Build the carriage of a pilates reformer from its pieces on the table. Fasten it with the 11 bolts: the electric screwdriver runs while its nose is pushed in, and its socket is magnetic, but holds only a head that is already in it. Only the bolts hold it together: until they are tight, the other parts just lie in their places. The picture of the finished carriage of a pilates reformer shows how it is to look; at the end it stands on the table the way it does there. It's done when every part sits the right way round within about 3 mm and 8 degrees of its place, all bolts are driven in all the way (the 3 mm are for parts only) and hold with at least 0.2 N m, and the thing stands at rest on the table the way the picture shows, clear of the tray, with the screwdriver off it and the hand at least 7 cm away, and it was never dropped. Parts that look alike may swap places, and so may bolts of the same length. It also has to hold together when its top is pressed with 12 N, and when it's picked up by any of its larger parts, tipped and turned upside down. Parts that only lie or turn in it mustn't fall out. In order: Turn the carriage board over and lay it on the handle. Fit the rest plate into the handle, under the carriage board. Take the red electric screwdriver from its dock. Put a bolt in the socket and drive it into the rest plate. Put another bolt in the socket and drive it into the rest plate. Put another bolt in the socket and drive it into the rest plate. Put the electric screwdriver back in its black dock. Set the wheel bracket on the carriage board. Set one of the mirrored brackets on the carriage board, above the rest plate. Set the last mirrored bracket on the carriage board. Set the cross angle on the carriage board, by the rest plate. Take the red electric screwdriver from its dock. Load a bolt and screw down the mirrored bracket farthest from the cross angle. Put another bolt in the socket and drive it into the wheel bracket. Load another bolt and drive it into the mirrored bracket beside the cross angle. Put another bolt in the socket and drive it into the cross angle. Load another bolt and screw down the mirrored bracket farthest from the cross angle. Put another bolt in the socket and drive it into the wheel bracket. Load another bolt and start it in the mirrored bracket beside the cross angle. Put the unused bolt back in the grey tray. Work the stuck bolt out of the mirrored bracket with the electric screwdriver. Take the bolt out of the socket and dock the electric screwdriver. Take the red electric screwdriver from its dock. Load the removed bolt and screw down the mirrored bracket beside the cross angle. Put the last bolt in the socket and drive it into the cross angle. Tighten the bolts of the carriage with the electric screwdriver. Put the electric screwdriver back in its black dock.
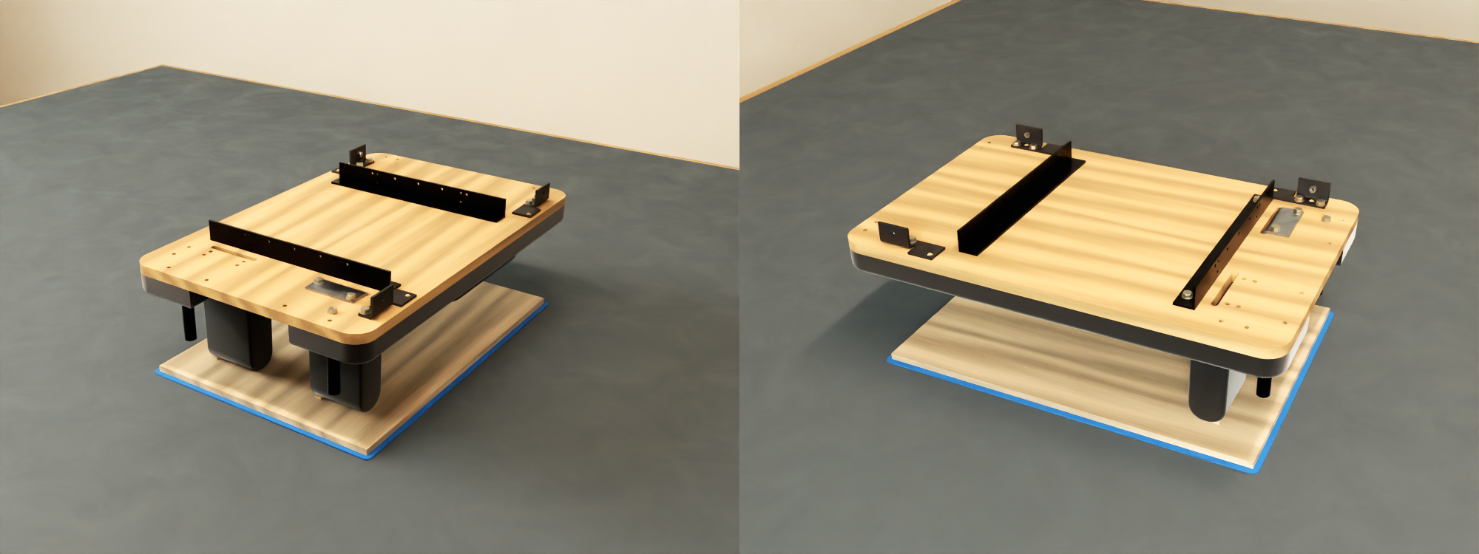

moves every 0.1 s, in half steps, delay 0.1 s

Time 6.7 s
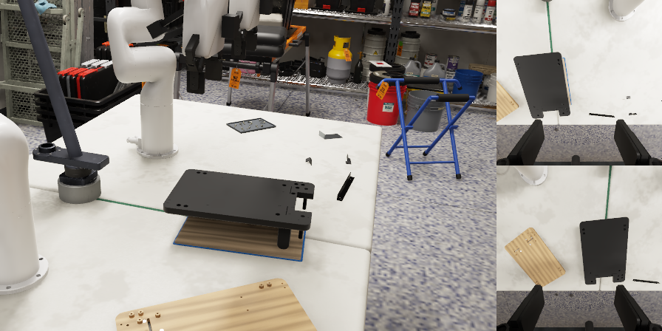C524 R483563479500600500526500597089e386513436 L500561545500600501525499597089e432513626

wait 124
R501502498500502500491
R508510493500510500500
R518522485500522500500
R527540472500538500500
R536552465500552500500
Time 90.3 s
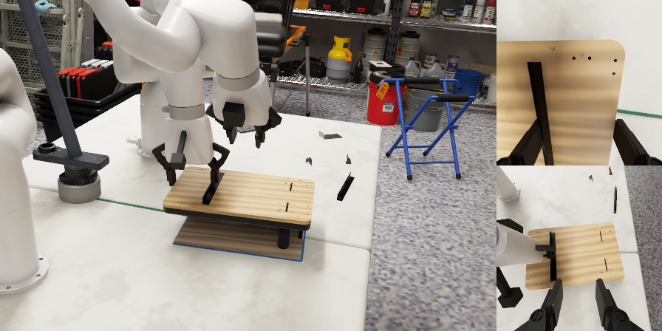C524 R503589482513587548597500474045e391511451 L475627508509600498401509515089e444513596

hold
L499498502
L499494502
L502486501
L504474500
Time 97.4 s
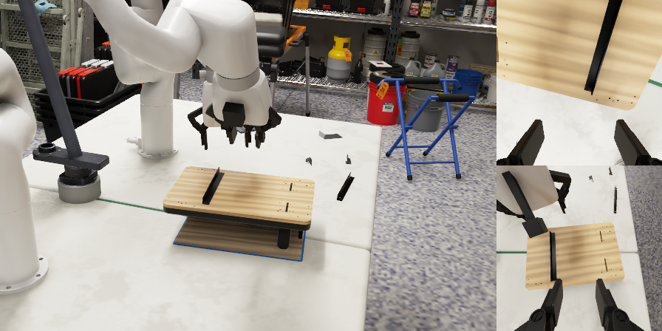C524 R503589482513587548597500474045e391511451 L495615538507600501401507487089e431512616

L556514587499474502500
L556516587500474500500
L558514588500474500500
L561512587500476500500
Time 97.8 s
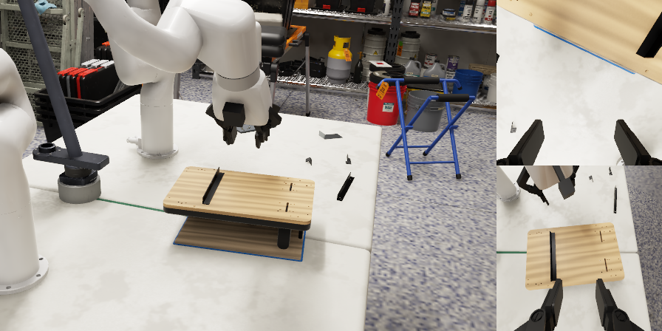C524 R503589482513587548597500474045e391511451 L506618557506600501405506469089e430512618

L561514590501476503500
L563514591501474503500
L562512586500476500500
L562514588500474500500
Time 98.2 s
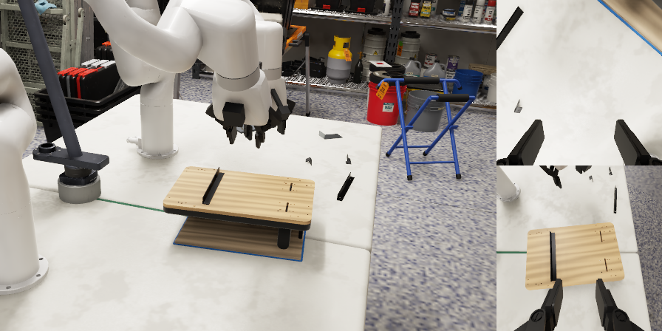C524 R503589482513587548597500474045e391511451 L519621576504600502412504452089e433512616

L560514589500474500500
L558510588500476500500
L557512590500476500500
L557512590500476500500
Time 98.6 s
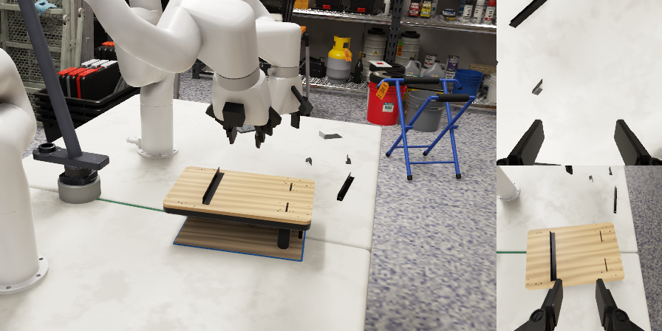C524 R503589482513587548597500474045e391511451 L533624597503600502424503435089e441511614

L557514590499474502500
L559514594499474502500
L559514591500476500500
L560512592500474500500
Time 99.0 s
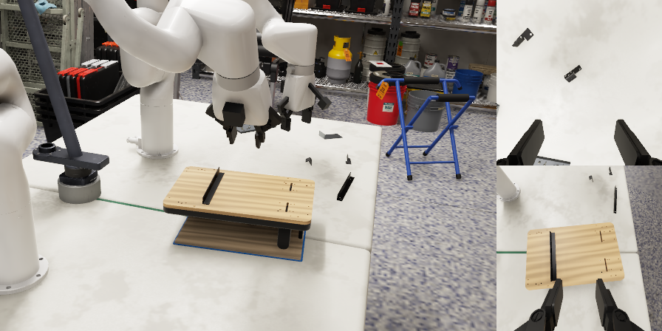C524 R503589482513587548597500474045e391511451 L543627614501600502435502424089e453513611

L561512590500474500500
L560514589500476500500
L561516590498476499500
L563514591498474499500
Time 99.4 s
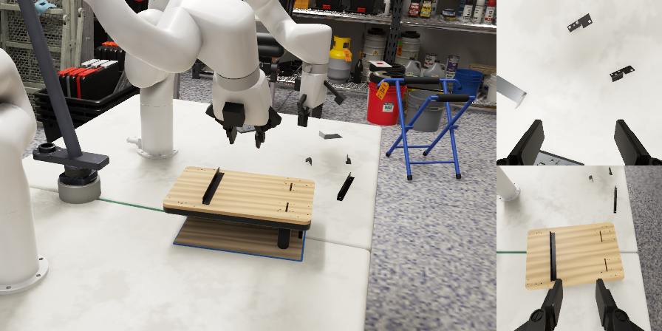C524 R503589482513587548597500474045e391511451 L557630636500600501452501412089e468518610

L561512590498474499500e572538502
L555508585500478500500
L548510578500480500500
L541508562498484499500
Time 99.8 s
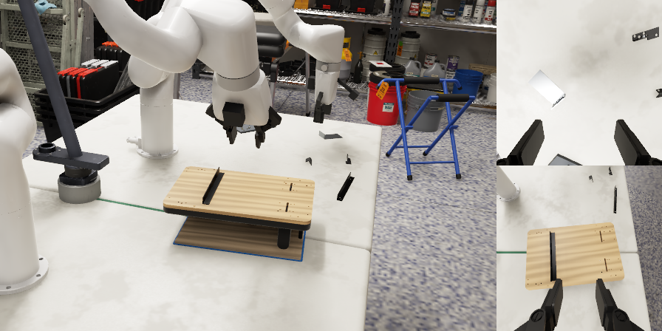C524 R503589482513587548597500474045e391511451 L567632653499600500467500406089e482526612

L529508546498486499500
L516502528500492500500
L508500509
hold
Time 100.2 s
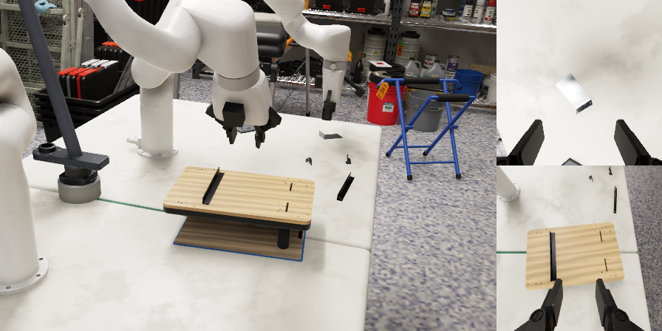C524 R503589482513587548597500474045e391511451 L573633661499600499474499403089e487530615

hold
L500498500
hold
hold
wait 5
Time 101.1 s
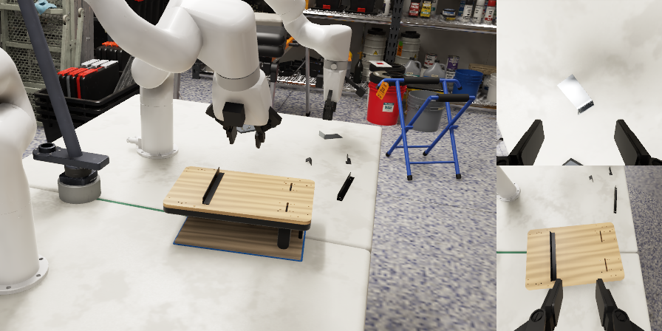C524 R503589482513587548597500474045e391511451 L573633661499600500474499403089e487530615

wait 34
L500500500500496500460
L498500499500486500460
L498502499500474500460
L497502498500462500500
L497502498500450500460
